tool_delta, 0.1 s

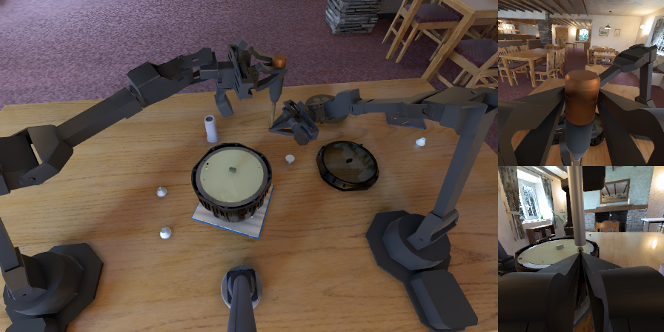R 67 465 464, -90 1 -44, -44 1 90, 2. L 66 278 463, 97 10 23, 23 0 -97, 31. Head -6 54. Camera 659, 0 81 59, 100 0 0

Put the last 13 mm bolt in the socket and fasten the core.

R504499500500500500499 L500500500500500500495
